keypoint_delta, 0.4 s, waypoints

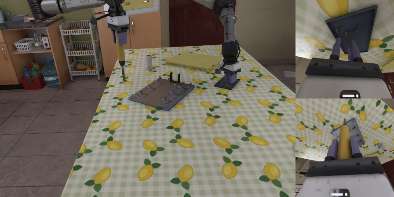R -131 248 1005, 0 100 0, -56 0 83, 31. L 419 535 1187, 15 98 8, -46 0 89, 24. Base. Camera 571, -3 47 88, 100 6 0

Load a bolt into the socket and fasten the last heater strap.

R500499500482500525517500474 L500519499508500486492500514
